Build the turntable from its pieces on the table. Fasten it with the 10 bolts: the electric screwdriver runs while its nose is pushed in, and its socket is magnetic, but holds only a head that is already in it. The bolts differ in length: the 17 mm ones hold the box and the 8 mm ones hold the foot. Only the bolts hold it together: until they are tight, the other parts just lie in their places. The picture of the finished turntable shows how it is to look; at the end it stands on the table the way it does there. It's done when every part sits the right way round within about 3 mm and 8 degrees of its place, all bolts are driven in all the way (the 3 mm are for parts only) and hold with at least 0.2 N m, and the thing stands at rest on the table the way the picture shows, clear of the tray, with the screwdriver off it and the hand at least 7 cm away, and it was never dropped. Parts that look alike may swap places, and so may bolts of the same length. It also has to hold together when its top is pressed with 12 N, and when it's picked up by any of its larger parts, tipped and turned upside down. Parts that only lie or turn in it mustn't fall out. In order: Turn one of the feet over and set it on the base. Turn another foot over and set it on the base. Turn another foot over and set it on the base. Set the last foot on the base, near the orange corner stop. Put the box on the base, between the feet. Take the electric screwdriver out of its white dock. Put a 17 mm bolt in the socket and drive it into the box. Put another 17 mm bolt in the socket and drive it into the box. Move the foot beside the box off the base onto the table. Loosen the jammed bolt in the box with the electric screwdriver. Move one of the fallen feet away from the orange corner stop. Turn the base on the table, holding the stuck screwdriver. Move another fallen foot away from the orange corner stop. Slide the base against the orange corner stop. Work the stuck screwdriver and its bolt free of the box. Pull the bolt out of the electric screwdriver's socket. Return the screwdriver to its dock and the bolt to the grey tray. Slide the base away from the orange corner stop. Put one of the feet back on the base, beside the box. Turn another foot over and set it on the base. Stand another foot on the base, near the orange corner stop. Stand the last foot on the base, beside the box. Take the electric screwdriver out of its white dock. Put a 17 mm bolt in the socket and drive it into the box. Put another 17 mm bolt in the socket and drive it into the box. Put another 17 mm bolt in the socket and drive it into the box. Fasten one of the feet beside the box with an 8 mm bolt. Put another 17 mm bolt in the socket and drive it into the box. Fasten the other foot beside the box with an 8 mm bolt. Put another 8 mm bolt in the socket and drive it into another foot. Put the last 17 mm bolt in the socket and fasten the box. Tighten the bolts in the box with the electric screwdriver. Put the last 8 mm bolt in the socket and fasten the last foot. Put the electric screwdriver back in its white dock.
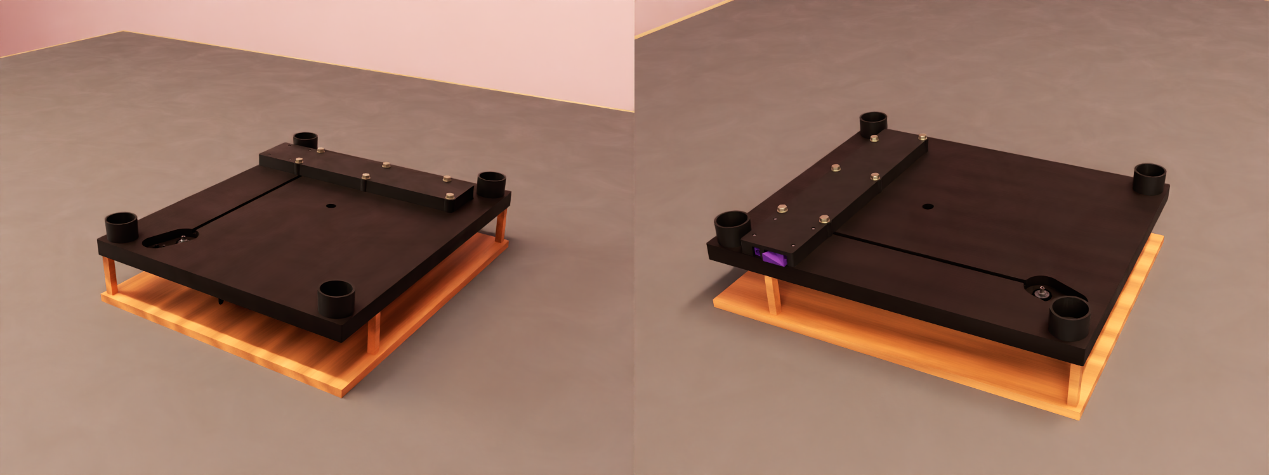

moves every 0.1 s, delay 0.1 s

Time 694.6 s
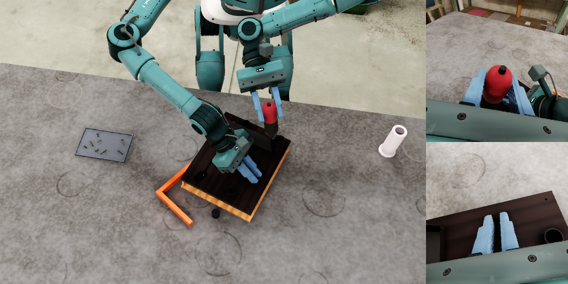C557 R531753385560570461448497415011e444702455 L537706397521541411403518486034e592664465

hold
hold
hold
L482508500
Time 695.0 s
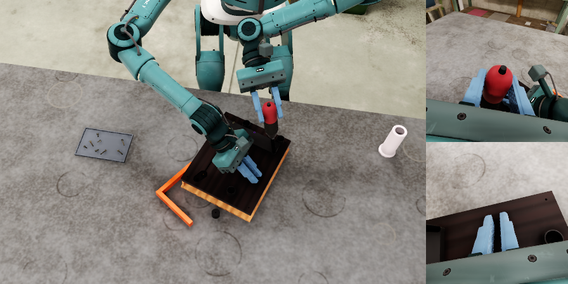C557 R531753385560570461448497415011e444702455 L537706397521541411403518486034e592664465

L482507500
hold
hold
hold
